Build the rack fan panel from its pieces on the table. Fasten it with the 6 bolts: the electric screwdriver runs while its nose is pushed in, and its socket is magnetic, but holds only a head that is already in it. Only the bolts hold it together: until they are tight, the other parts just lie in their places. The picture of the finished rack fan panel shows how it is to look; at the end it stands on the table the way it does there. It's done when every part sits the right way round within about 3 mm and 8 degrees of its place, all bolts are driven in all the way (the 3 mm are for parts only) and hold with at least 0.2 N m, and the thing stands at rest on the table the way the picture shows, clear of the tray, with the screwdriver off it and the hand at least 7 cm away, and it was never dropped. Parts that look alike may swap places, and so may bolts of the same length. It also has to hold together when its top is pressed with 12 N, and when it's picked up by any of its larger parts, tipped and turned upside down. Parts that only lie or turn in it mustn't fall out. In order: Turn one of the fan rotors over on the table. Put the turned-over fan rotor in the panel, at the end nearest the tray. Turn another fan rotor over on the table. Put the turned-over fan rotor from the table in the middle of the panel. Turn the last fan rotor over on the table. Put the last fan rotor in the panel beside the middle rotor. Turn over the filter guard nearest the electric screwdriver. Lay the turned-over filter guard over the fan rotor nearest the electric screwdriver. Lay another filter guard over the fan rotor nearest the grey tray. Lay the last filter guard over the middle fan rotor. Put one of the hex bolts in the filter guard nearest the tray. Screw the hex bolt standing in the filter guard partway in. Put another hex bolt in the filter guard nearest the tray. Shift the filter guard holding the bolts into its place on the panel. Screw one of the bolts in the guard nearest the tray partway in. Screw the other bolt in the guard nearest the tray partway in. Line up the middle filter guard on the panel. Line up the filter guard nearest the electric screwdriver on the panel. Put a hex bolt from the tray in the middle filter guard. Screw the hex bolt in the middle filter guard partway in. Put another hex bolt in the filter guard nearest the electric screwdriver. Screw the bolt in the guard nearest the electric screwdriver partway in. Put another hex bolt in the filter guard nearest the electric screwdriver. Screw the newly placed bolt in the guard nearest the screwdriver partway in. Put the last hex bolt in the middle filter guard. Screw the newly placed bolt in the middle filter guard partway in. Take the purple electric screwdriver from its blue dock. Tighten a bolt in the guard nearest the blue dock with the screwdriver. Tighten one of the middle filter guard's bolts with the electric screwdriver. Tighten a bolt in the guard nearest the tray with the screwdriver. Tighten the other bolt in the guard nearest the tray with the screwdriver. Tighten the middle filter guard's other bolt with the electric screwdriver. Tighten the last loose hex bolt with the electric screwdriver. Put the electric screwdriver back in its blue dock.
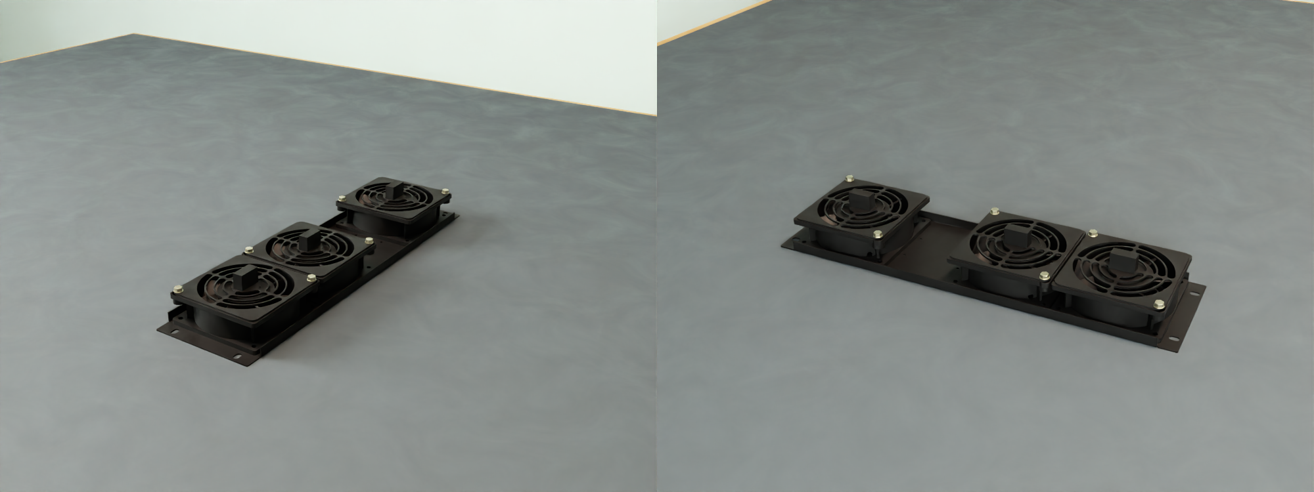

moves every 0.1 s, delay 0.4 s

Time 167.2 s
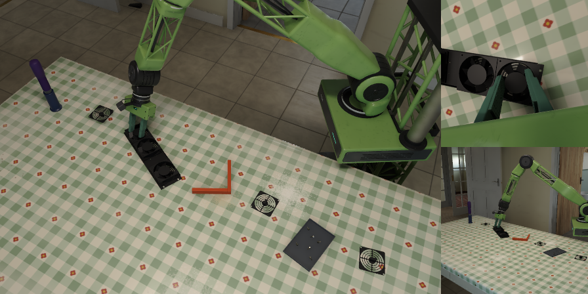C551 R421767478477590464418502557040e493611501

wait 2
R499502499501500501500
R499500498503500504500
R499499497504500506500
R500498498503500506500
R500498499502500504500
R500499499
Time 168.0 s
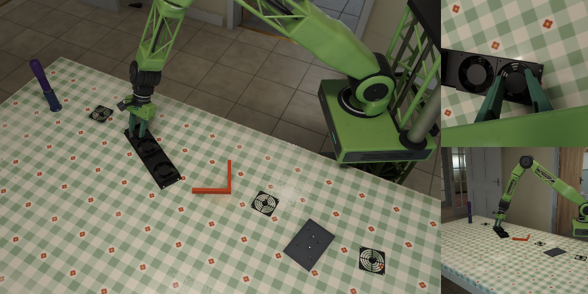C551 R421767478475590465418500557040e494611500

R500501499
R500502500500500500500
hold
R501501499499500499500
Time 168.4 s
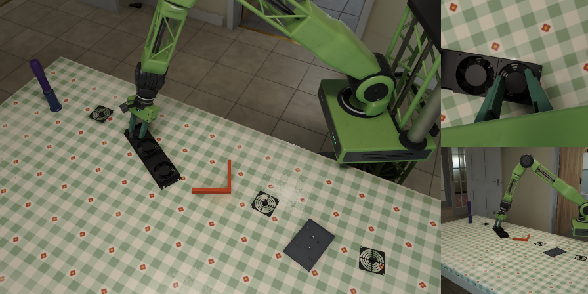C551 R421767478468590469418491557040e495609498

R502500499
R502500499499500498500
R501500499499500498500
R501501500498500497500
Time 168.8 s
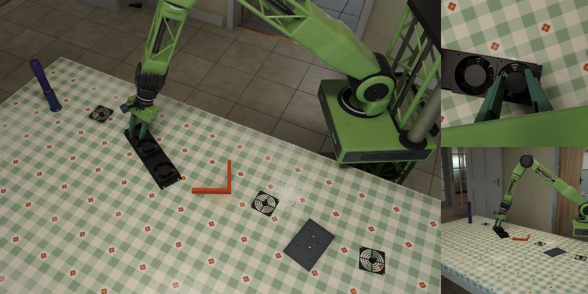C551 R421767478468590470418490557040e495610498

R501501500498500497500
R500500500498500497500
R500501500498500497500
R499501501498500497500
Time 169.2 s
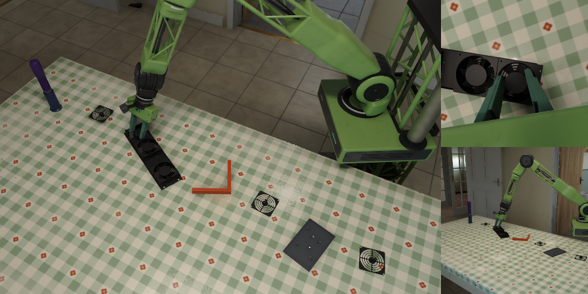C551 R422767477470590468418493557040e495610498

hold
hold
R499501500
hold
